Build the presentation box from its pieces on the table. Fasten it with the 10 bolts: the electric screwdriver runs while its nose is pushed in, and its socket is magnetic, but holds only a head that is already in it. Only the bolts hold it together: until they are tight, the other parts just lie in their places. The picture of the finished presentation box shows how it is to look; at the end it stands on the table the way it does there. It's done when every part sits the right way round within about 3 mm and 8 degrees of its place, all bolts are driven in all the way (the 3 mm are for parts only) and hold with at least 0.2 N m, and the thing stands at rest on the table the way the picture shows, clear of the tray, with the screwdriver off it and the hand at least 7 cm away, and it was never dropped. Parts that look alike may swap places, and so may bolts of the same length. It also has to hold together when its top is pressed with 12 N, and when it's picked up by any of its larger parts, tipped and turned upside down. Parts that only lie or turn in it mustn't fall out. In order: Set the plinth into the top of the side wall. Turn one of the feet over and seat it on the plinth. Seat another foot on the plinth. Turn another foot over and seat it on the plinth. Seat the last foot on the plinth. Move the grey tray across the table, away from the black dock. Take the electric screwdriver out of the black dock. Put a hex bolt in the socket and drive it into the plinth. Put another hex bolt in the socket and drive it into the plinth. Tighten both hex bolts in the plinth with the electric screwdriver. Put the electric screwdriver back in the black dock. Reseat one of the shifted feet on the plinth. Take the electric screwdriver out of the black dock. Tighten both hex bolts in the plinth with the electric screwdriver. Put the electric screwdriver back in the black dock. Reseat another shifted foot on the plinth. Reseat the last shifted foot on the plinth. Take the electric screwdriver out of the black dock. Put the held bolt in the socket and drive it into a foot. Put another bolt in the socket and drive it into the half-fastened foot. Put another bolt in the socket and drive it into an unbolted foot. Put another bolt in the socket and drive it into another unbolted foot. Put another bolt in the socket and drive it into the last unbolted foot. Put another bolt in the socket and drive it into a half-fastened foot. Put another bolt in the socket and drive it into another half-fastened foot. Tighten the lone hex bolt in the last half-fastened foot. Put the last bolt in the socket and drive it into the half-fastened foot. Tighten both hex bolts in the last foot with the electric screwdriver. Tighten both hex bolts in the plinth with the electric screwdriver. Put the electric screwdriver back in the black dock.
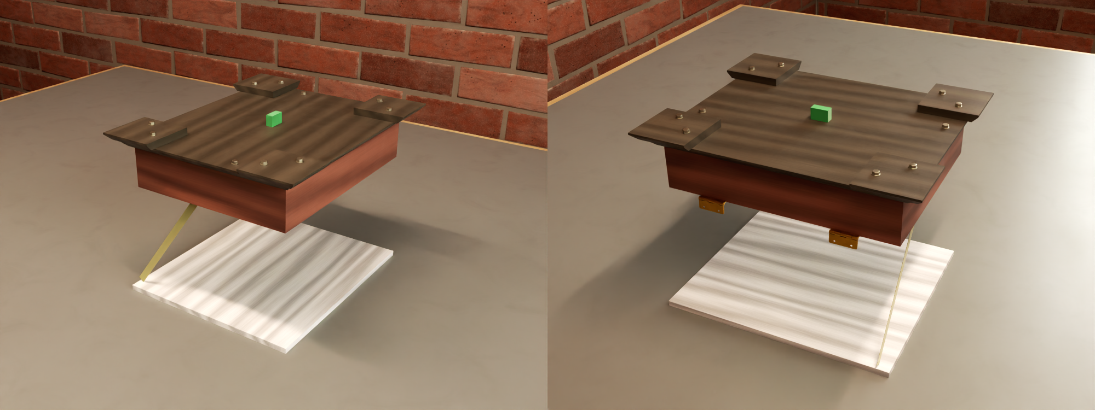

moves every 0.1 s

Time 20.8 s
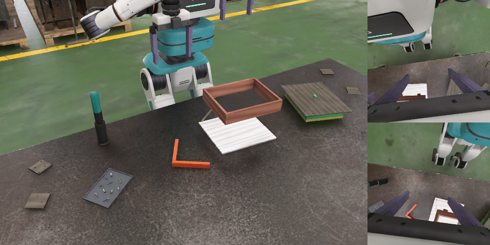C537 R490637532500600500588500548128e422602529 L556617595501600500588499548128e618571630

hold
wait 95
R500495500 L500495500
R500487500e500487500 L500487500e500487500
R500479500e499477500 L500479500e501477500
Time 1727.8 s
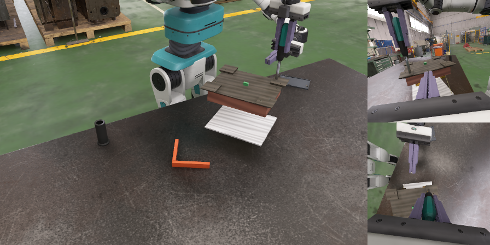C537 R590625526502600502572500431027e515570516 L586650554432514428428500569002e614634675

L500500500
hold
R500498500
R500497500
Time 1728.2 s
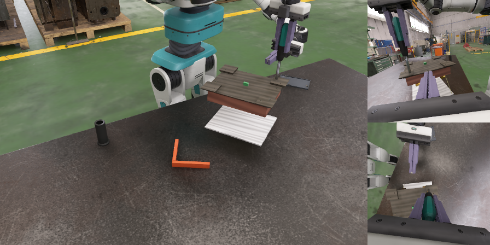C537 R590625526502600502572500431027e515570516 L587650554432514428428500569002e614634675

R500495501
R500493501
R500491500
R500489500
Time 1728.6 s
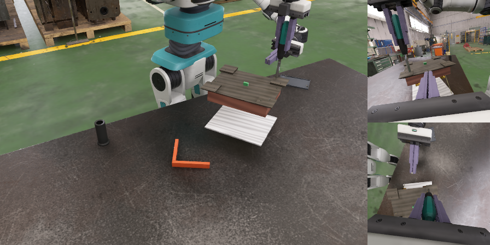C537 R590623526502600502572500431027e515568516 L586650554432514428428500569002e614634675

R500487502500502500500
R499487504500505500500
R498487509500513500500
R498488515500523500500
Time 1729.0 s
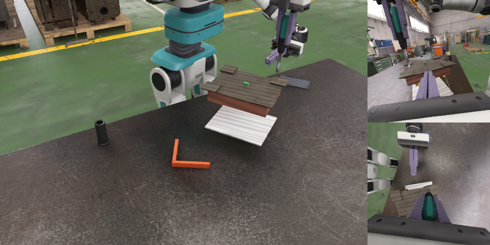C537 R590618528502600502565500424027e515566517 L587650554432514428428500569002e614634675

R497490522500533501500
R497492527500540501500
R496493529500544500500
R494493529500545500500e500486506
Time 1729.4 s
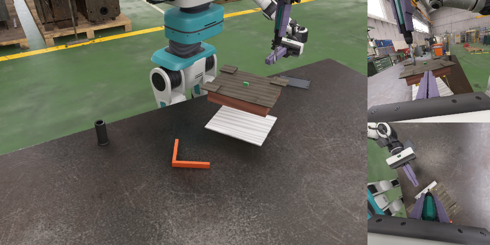C537 R589614539502600500513500401027e516562519 L587650554432514428428500569002e614634675

R494493528500545500500
R495493527500544500500
R497496524500539500500
R498498520500532500500
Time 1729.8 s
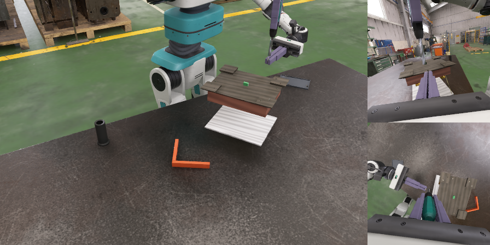C537 R586612551502600498450499413027e517556523 L586650554432514428428500569002e615634675

R498501513500522500500
R499502507500512500500
R500501503501505500500
hold
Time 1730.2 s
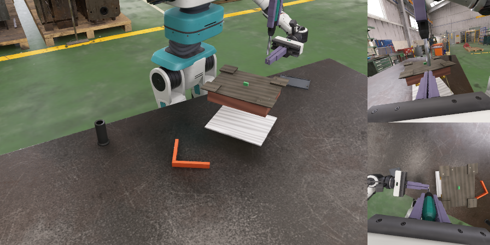C537 R586613555501600498432499427027e518555524 L586650554432514428428500569002e615634675

R500499500500501499500
hold
hold
hold
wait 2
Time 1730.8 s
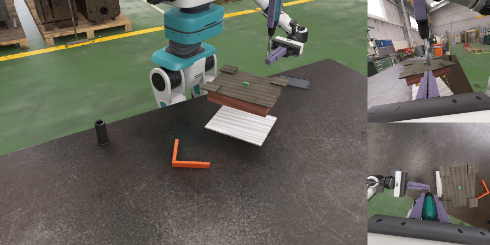C537 R586613555502600498431500427027e518555523 L587650554432514428428500569002e615634675

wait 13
R500501499
R501502498
R502505498
R503507498
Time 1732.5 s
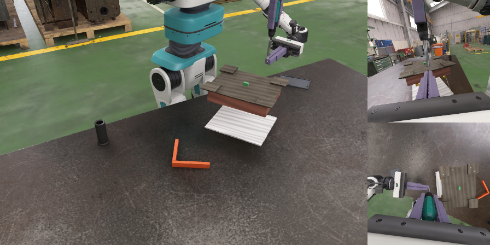C537 R586614554502600498431500427027e518556523 L586650554432514428428500569002e615634675

R503507498
R501506499
R499506500
R499506500
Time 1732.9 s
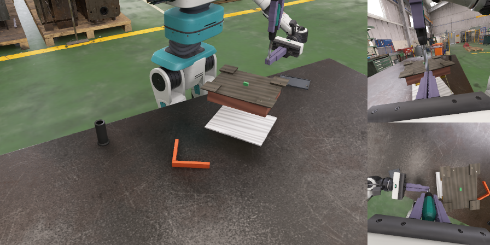C537 R587617554502600498431500427027e518557523 L586650554432515429428500569002e615634675

R499505500 L500497500499500501500
R500504500
R500504500
hold
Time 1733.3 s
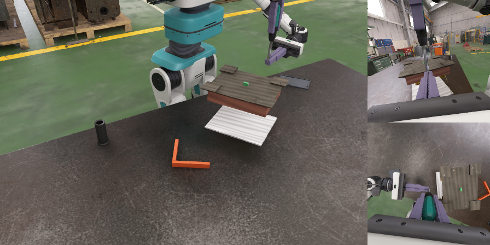C537 R587618554502600498431500427027e518557523 L587651554432515429428500569001e615634675

hold
hold
R500502500
R500500500
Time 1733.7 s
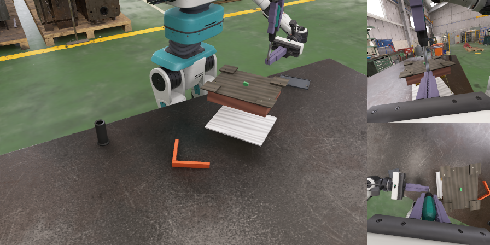C537 R587618554502600498431500427027e519557523 L587650554432514428428500569001e614635675

R500498500
R500497500
R500498500
hold
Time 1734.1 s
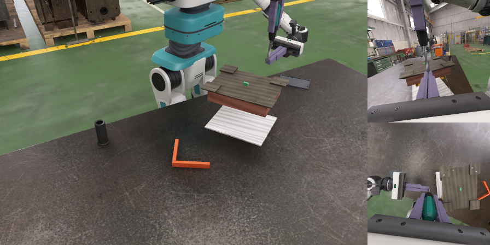C537 R587617554502600498431500427027e518557523 L587649554432513428428500569001e614635675

R500499500 L500501500
hold
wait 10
L500501500500500500514
L500501500500500500512
